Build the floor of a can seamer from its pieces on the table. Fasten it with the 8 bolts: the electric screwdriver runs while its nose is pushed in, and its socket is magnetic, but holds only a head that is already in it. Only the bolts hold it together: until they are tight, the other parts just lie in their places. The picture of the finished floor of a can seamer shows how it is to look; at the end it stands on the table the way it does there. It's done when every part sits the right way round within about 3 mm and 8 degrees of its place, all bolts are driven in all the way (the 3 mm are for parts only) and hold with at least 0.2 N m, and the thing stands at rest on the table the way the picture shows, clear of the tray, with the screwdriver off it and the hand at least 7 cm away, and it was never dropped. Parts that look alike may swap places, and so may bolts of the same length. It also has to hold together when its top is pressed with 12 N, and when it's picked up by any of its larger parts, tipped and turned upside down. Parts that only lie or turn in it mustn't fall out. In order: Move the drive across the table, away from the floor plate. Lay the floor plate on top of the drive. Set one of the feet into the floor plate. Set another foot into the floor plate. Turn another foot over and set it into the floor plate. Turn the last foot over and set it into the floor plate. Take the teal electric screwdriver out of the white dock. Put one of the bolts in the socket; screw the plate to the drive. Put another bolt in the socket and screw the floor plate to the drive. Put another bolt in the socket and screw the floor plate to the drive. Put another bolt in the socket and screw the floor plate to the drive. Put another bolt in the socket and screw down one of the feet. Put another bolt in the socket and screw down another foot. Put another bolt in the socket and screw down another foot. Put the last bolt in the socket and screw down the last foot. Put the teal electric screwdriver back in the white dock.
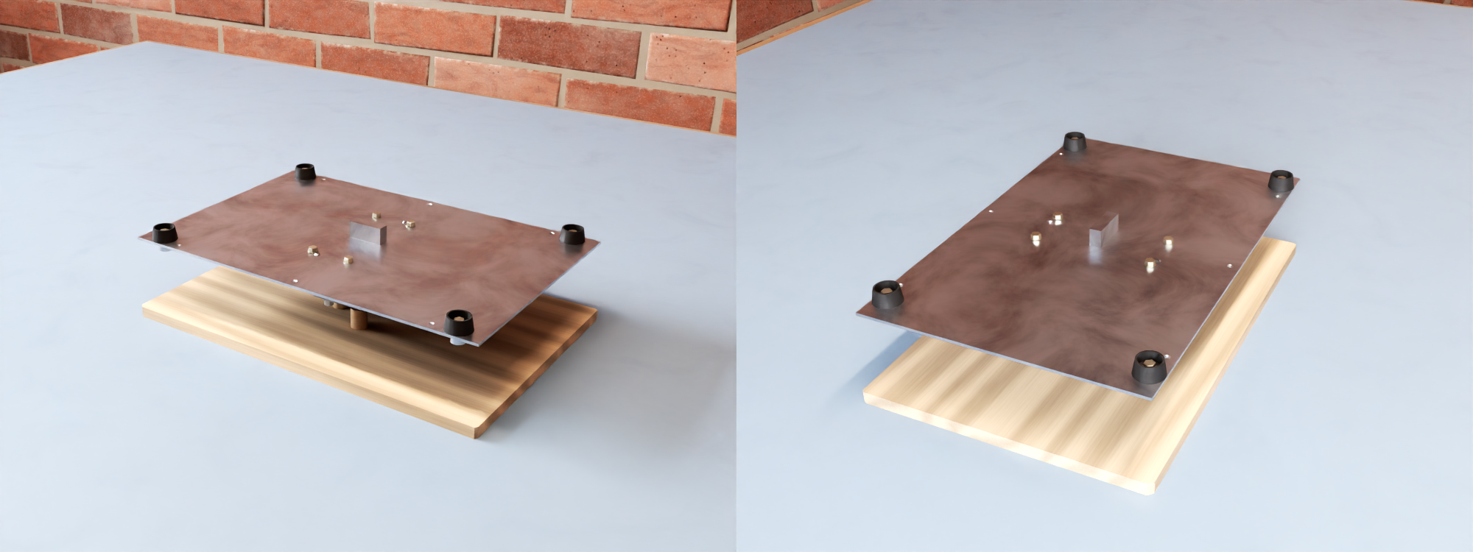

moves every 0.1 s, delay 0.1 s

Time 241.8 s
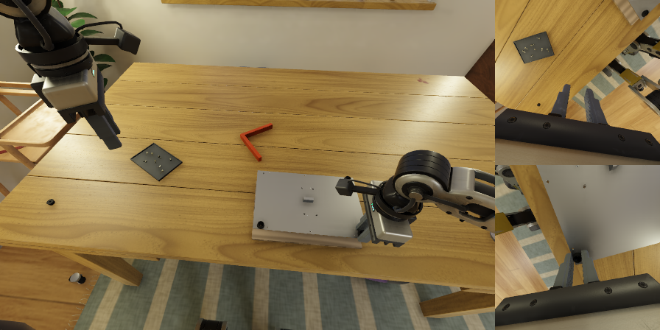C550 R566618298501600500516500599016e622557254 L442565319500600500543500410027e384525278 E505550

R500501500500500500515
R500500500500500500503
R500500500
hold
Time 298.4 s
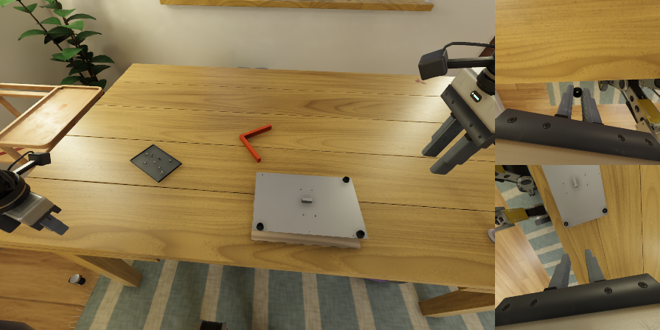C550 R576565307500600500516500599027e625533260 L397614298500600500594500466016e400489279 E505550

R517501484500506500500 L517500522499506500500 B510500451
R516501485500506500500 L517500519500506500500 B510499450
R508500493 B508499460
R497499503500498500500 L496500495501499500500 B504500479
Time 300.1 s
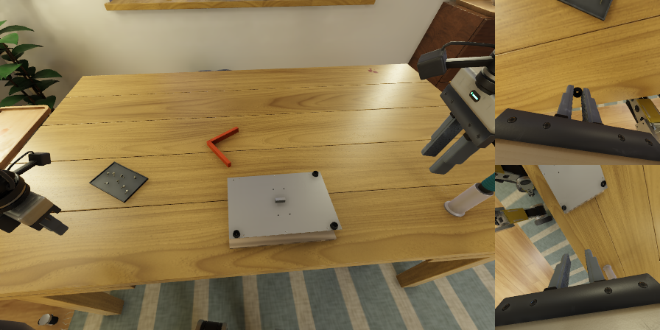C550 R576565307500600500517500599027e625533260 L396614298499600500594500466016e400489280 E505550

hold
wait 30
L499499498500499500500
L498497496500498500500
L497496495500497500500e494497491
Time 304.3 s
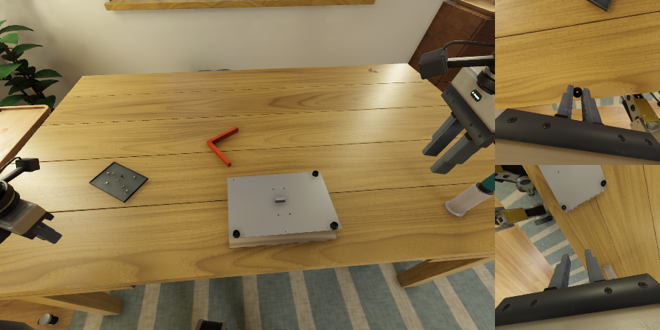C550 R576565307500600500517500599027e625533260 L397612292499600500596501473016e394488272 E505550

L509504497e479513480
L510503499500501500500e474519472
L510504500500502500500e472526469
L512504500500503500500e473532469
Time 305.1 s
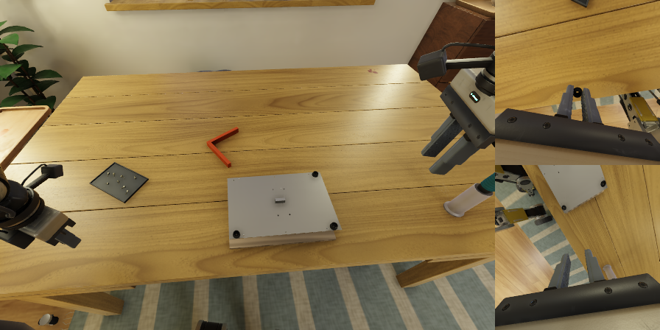C550 R576565307500600500517500599027e625534260 L407616292500600500594500467016e375514249 E505550

L518503506500506500500e493538492
L519502508500507500500
L520502510500508500500
L522502511500509500500e502535507
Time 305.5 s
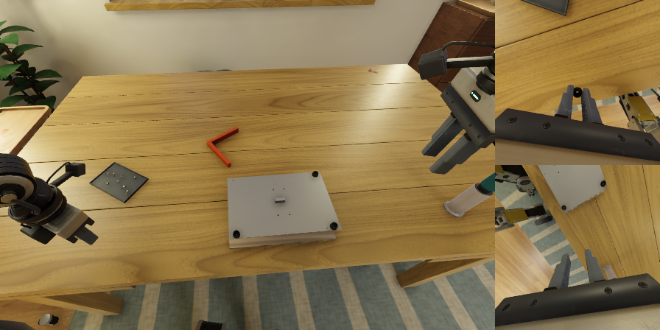C550 R576566307500600500517500599027e625534260 L415618295500600500591500458016e373530248 E505550

R500500500 L524500514500510500500
L526497517500511500500e507530519
L527496518500512500500
L528492522501513500500e512522527
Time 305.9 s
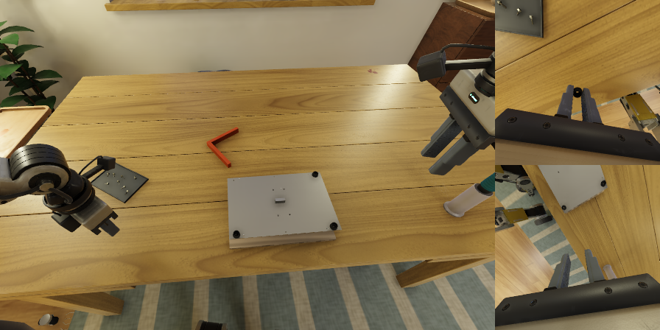C550 R576565307500600500517500599027e625534260 L425616302499600500583500444016e376543255 E505550

L528490523500513500500
L528487524500513500500e516514531
L527484524500512499500
L525481524500512499500e517506530
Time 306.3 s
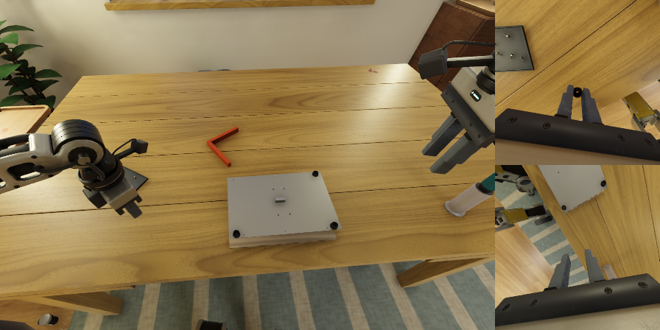C550 R576565307500600500517500599027e625533260 L438612312500600500570500429016e383551268 E505550

L523481522500511500500
L521480521501509500500
L519480519500508500500e516498523
L517481516500507500500
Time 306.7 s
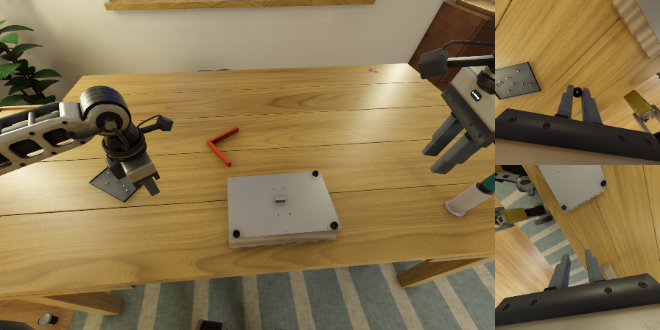C550 R576565307500600500517500599027e625533260 L447603321500600500559500419016e390551280 E505550

L514482514500506500500
L511485511500504500500
L508488508500503500500
L505492505
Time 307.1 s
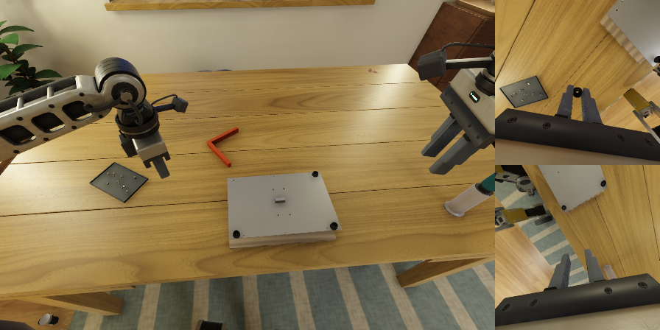C550 R576565307500600500517500599027e625534260 L453596327500600500552500415016e395551286 E505550

L503495503500501500500
hold
hold
hold
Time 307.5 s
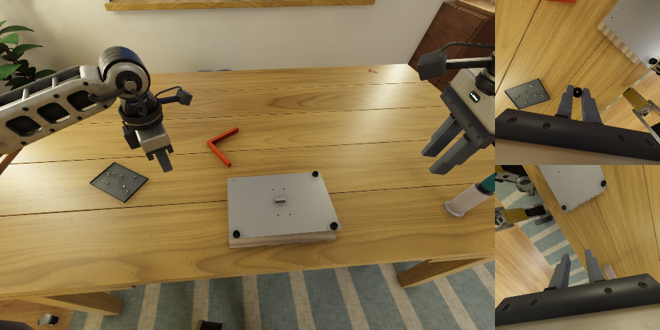C550 R576565307500600500517500599027e625534260 L454594328500600500551500414016e395550287 E505550

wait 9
L505502501
L512505503
L522509505e515504513
L531511506
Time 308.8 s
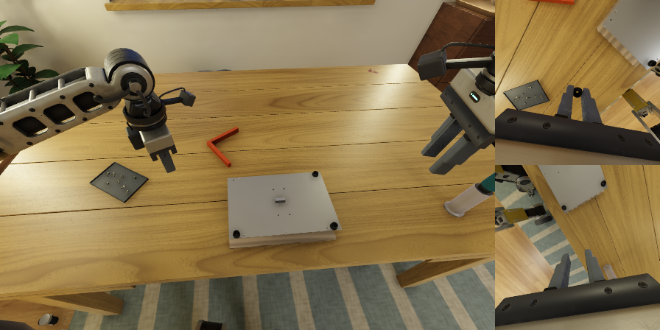C550 R576565307500600500517500599027e625534260 L457596329500600499551500414016e399552290 E505550

L537513507
L539515509
L539517509501500499500
L539517508
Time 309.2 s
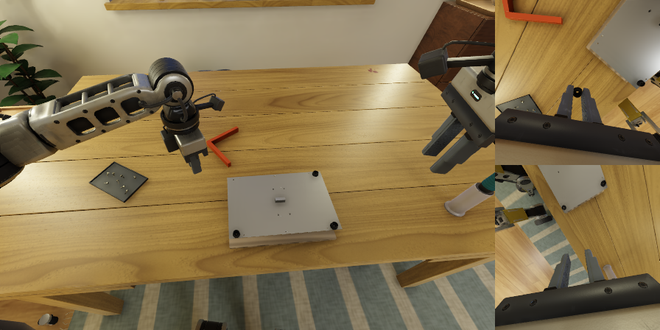C550 R576565307500600500517500599027e625533260 L473602333500600499551500414016e413555298 E505550

L538517507
L535517507
L525517506
L513515503
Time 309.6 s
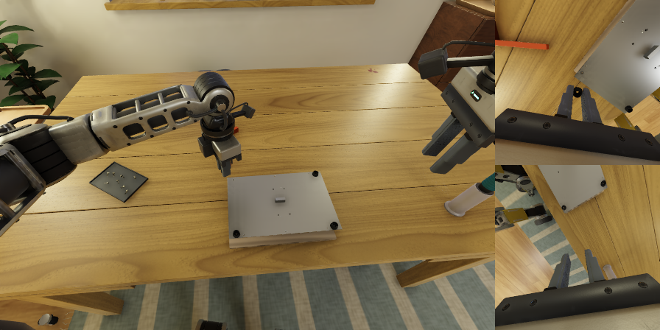C550 R576565307500600500517500599027e625533260 L489609336500600500551500414016e426559302 E505550

L504510501
hold
L500501500
hold
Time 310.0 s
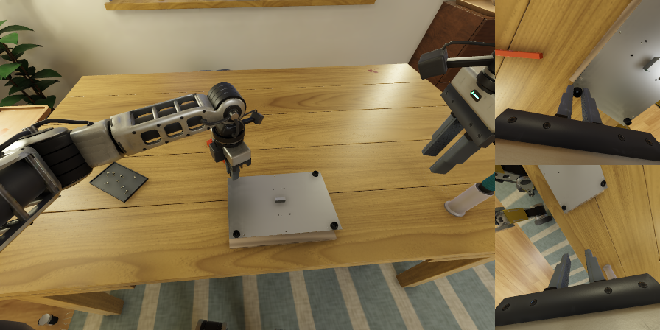C550 R576565307500600500517500599027e625533260 L491613337500600500551500414016e427560302 E505550

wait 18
L500503500
L500507501500500501500
L500510501
L501510501
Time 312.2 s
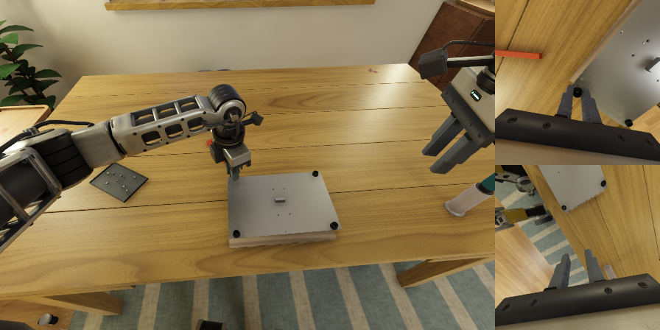C550 R576565307500600500517500599027e625533260 L491615337500600500551500414016e428561302 E505550

L500508500
L500506500
L500504500
L500503500500500500507
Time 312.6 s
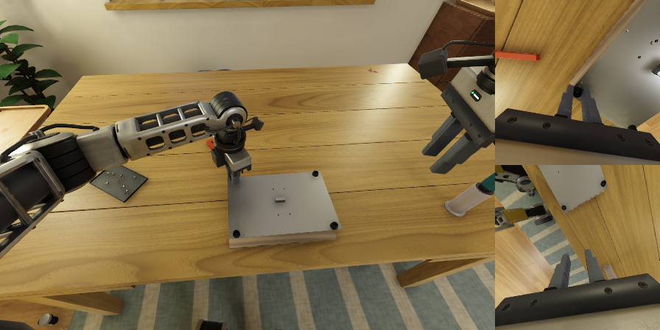C550 R576565307500600500517500599027e625533260 L491618337500600500551500414016e428562302 E505550

hold
L500500500500500500515
L500500500500500500503
hold
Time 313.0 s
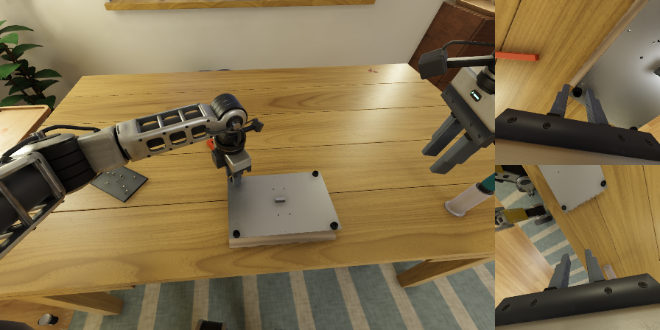C550 R576565307500600500517500599027e625533260 L491619337499600500551500414031e428562302 E505550

hold
L500500501500500500508
L500498500
L500496500
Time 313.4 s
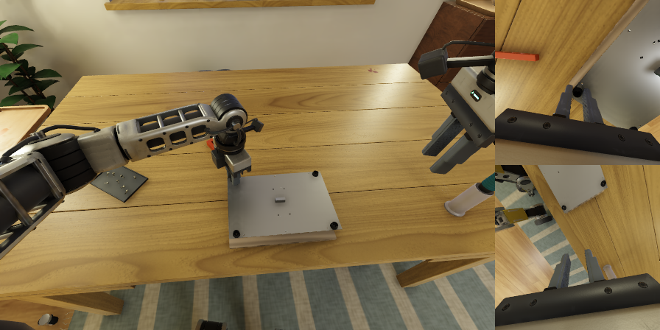C550 R576565307500600500517500599027e625533260 L491619337499600500551500414027e428562302 E505550

hold
hold
hold
hold
Le499492503
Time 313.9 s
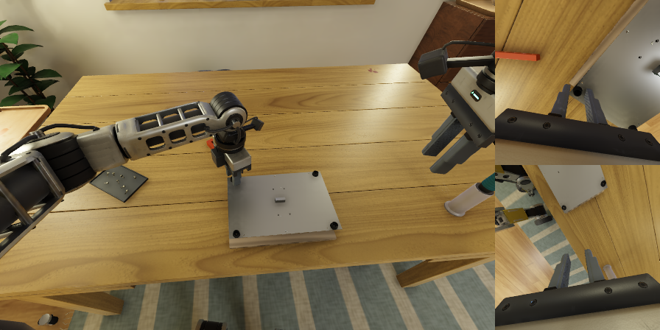C550 R576565307500600500517500599027e625533260 L491618337499600500551500414027e428562302 E505550

hold
hold
hold
hold
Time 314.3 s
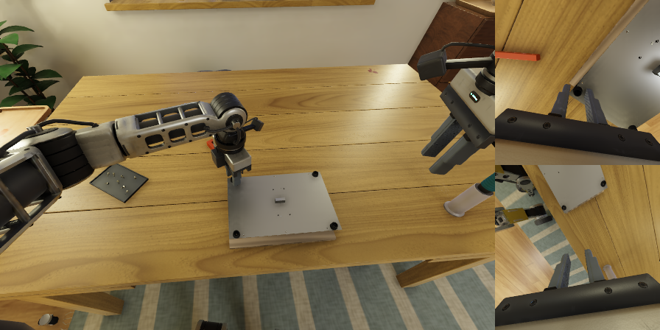C550 R576565307500600500517500599027e625534260 L491618337499600500551500414027e428560302 E505550

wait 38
E491497
E468490
E436480
E403470
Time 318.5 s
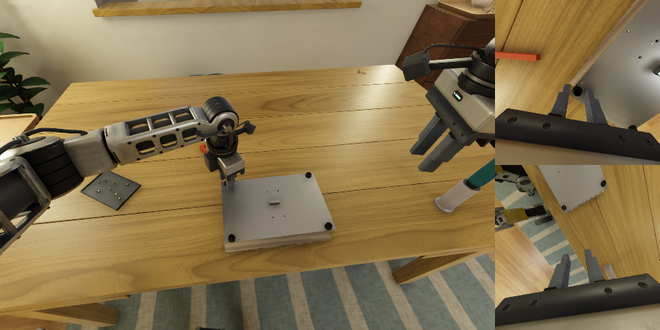C548 R570566312500600500510500600027e623534268 L484619336499600500557500418027e423561297 E501549

E376461
E360456
E356455
E365458
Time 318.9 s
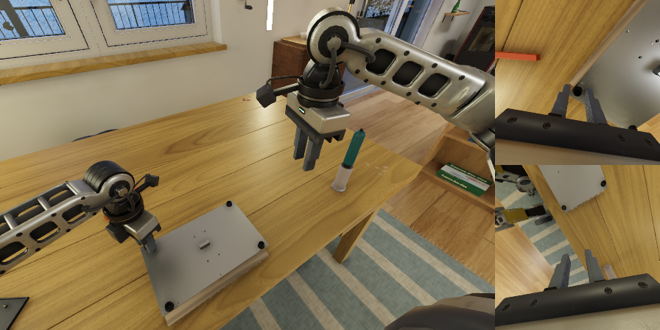C537 R512570334500600500451500587027e580538328 L427623304500600500593500465027e399564238 E467538

E386464
E417474
hold
hold
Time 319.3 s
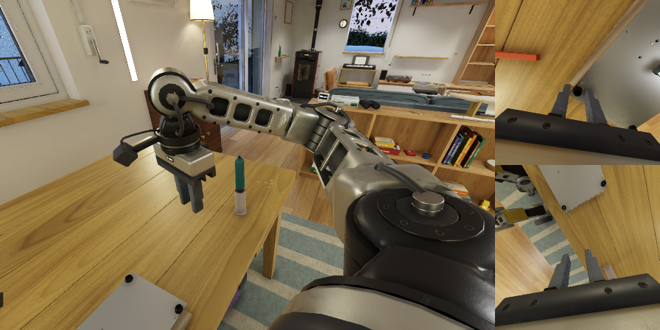C530 R468573328500600500420500560027e533541350 L403626267500600500600500505027e404567195 E443530

hold
hold
hold
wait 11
R500500501500500500505 L500499500
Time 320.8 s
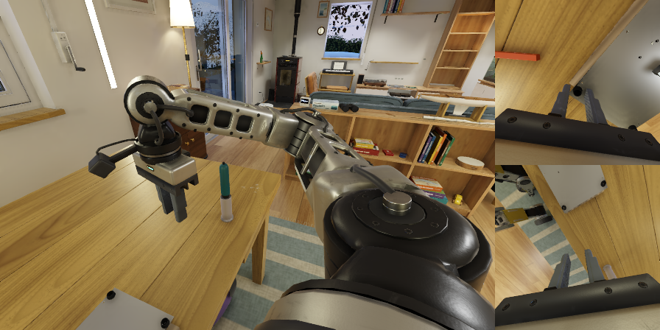C530 R466573327500600500419500558027e530541350 L402626264500600500600500508027e405568192 E442530

R502499508 L500491498
R504499518 L498483495500499500503
R506500531 L491484482500497500500
R508500540500500500505 L482490468500493500492
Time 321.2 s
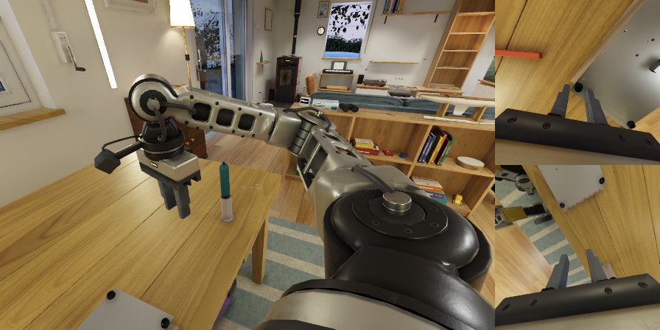C530 R467573333500600500419500558032e534541350 L401621263500600500600500508030e403565189 E442530

R509500545 L476494459500491500500
R510501548500500500504 L476495455500491499500
R512502550 L475497454500491499500
R513502551501500500504 L475499453500491500495
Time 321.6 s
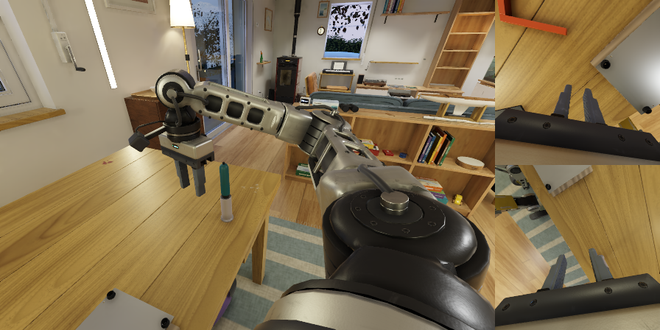C530 R471573353500600499419501558041e540540350 L391618244500600500598500521022e402562170 E442530

R513501550 L475499453500491500500
R511501549501500500504 L475498453499491500500
R508501549 L476497454500491500500
R507500550501500500504 L476497455500491500496
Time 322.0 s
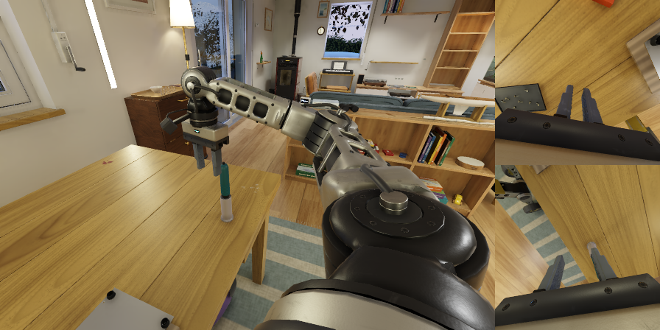C530 R476574374500600499419501559049e539540350 L380617224500600500594500535017e405558154 E442530

R508500549 L478497454500491500500
R508501546 L479498455500490500497
R505505533 L479498454500490500500
R502510517 L478497453500491500500
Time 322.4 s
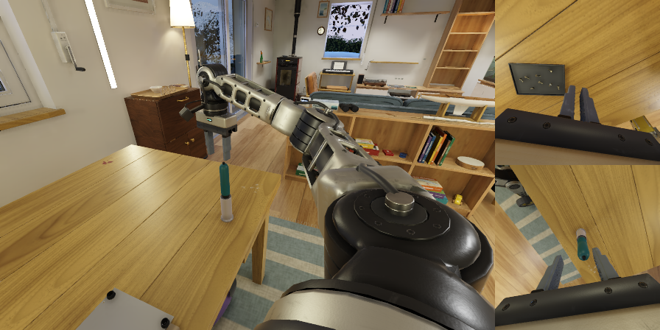C530 R480574395500600499419501559053e532539350 L371616204500600500588500548010e410554141 E442530

R500508506 L478497453499491500500
R500503502501500500505 L478497456499492500500
L484503468500493500500
L491509482500495500503
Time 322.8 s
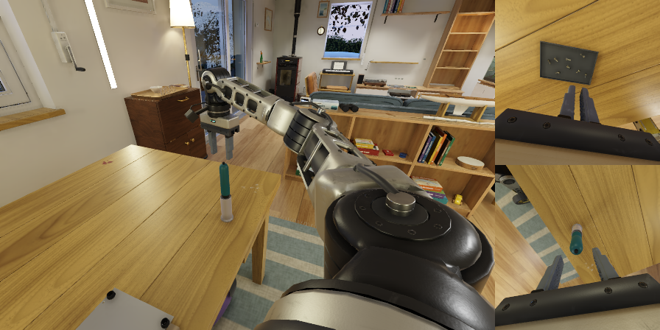C530 R480577397500600500419500558058e532540350 L362615184500600500581500559010e414550135 E442530

R499500500500500500497 L496508493500497500500
L499503499500499500495
hold
hold
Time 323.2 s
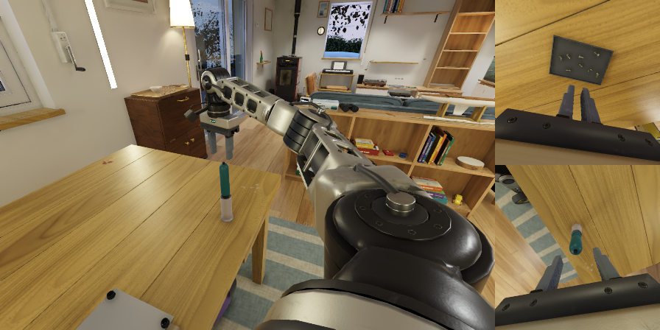C530 R480577397500600500419500558055e532540350 L360618181500600500579499561006e414551135 E442530

hold
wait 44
R502503500
R505510500499500500500
R506519500
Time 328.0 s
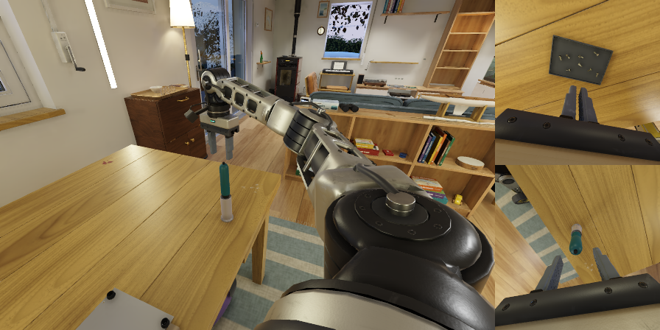C530 R480578397500600500419500558055e533540350 L360618181500600500579500561006e414551135 E442530

R503527500499500500500
R500531500
R500533500
R500532499
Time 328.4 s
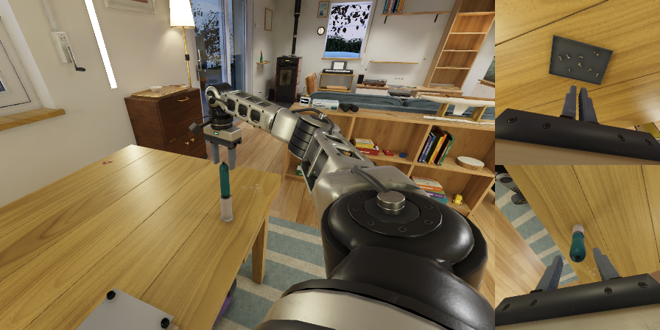C530 R482589397500600499419501558055e534544350 L360618181500600500579500561006e414551135 E442530

R500528499
R499521500
R499515500
R500510500
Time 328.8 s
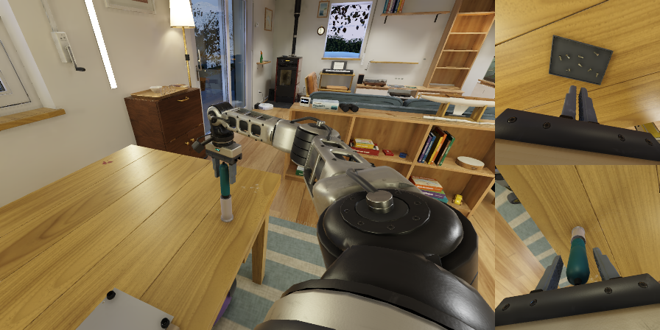C530 R482600397500600499419501558055e535546350 L360618181500600500579500561006e414551135 E442530

R500506500
R500503500
hold
R500500500500500500460
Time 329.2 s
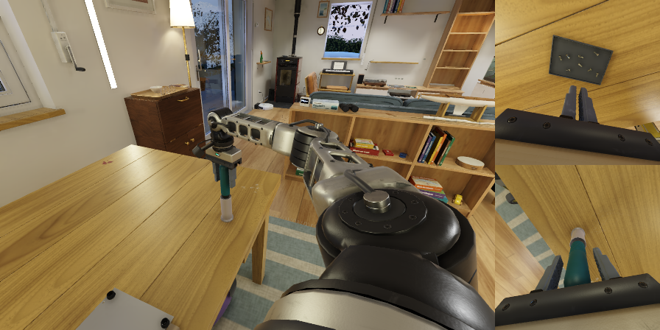C530 R481603397500600499419501558055e535547349 L360618181500600500579500561006e414551135 E442530

R500500500500500501460
R500500500500500500460
R501500500500500500490
R501500500500500500490
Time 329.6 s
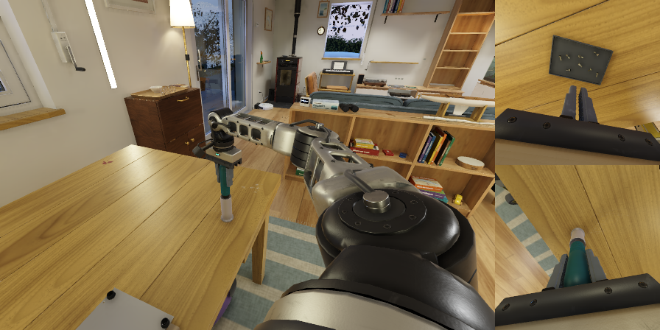C530 R481603397500600499419501558031e535547349 L360618181500600500579500561006e414551135 E442530

R501500500500500500490
hold
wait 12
R501497500
R500488501
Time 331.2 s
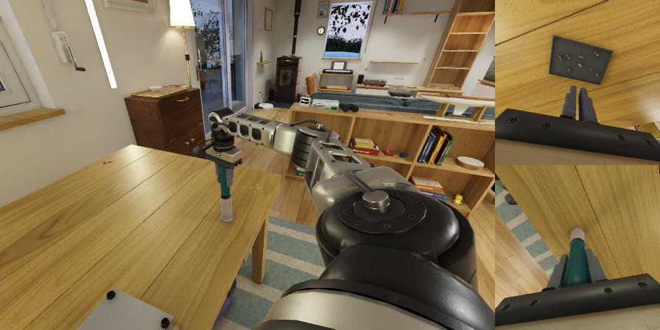C530 R481603397499600499419500558031e535547349 L360618181500600500579500561006e414551135 E442530

R500477501
R499469500
R499466500
R499465500
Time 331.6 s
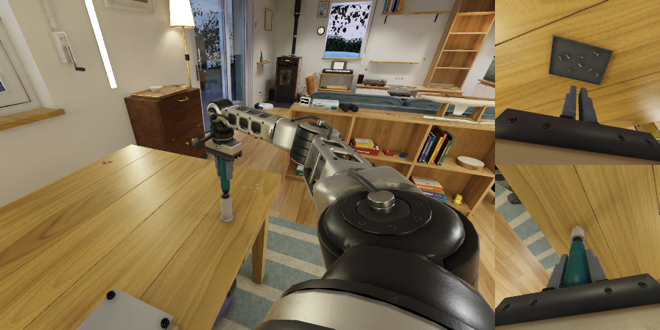C530 R482595397500600499419501558031e535545350 L360618181500600500579500561006e414551135 E442530

R500465500
R500465499500500499500
R500468499
R499474500501500499500
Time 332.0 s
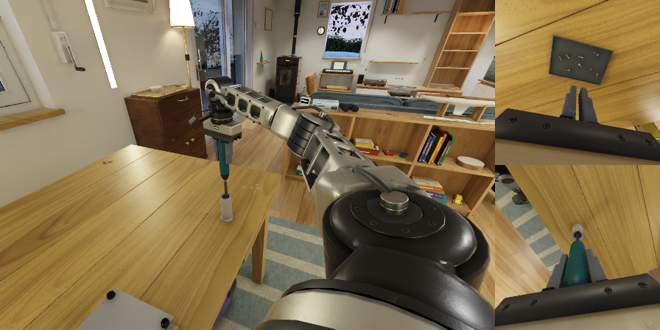C530 R481578397500600499419501558031e532540350 L360618181500600500579500561006e414551135 E442530

R500482501
R500491500
hold
hold
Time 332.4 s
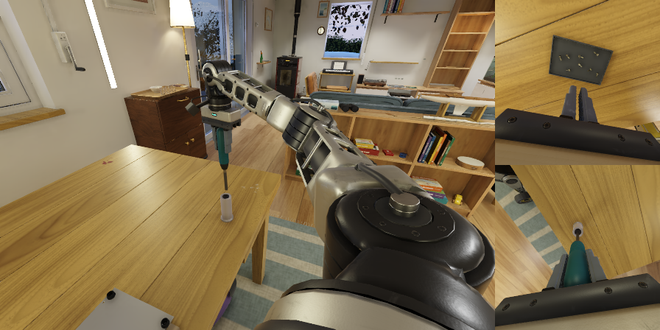C530 R482572397501600499419501558031e531538350 L360618181500600500579500561006e414551135 E442530

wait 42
E507502
E528507
E558515
E591524
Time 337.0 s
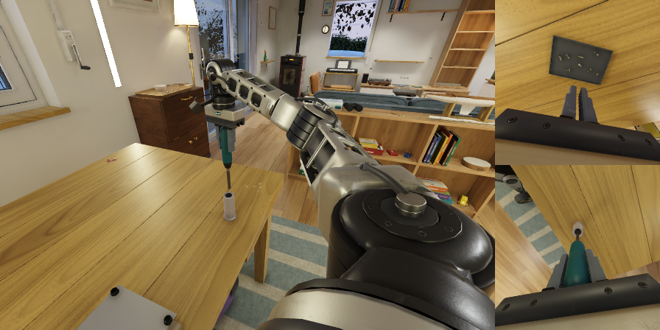C531 R492572398501600499423501563031e539538348 L358617190500600500583500556006e409550140 E445531

E620531
E641537
E652540
E652540
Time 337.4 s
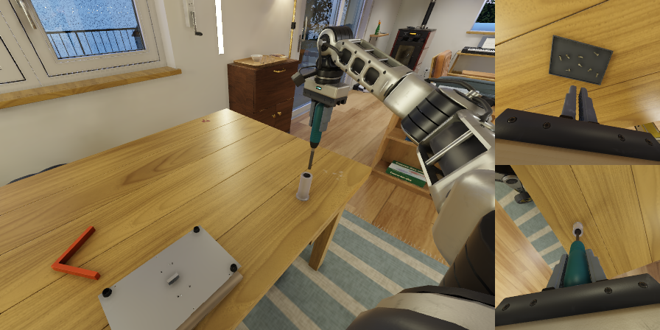C538 R577569382501600499464501593031e594535316 L358614267500600500600500509006e378547198 E475539

E643537
E623532
E595525
E560516
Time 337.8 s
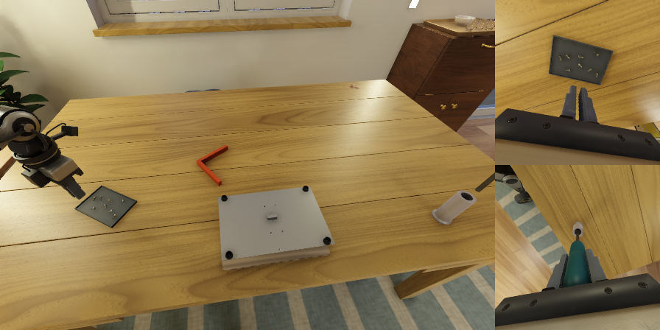C546 R646566322500600499517501598031e626532257 L399611337500600500590500456006e381544268 E506547

hold
hold
hold
hold
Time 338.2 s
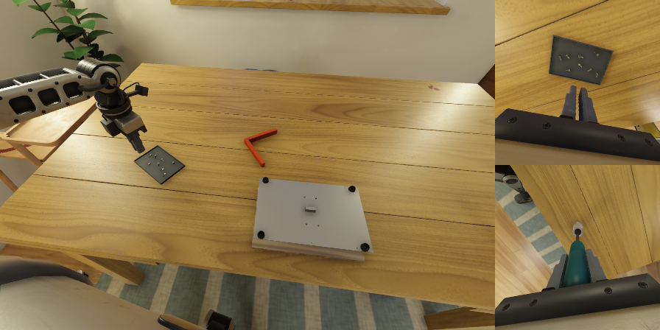C550 R662565291500600499537501593031e629531232 L424610357500600500579500438006e391543293 E518550

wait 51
L499500501500499500500
L500505504500493500500
L500510509500485500500
L501518515500476500500
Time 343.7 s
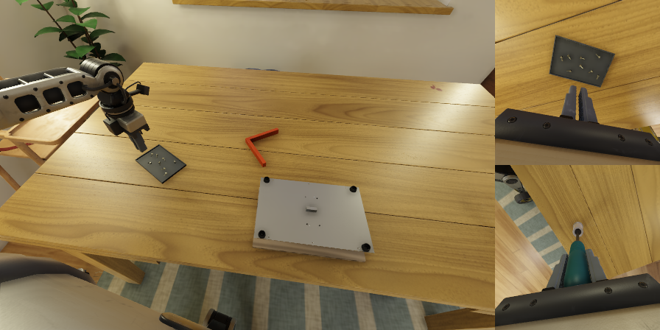C550 R662565291500600499537501593031e629531232 L424612359500600500585500447006e393545295 E518550

L501523519500468501500
L502526517500464501500
L501527513501465500500
L500523507501472500500
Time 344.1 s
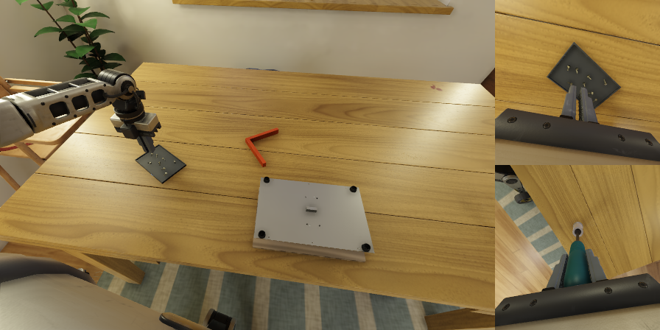C550 R662565291500600499537501593031e629531232 L424623366500600500600500495006e400551300 E518550

R499498500 L500517502500481500500
L501509500500490500500
L500503500
R500499500
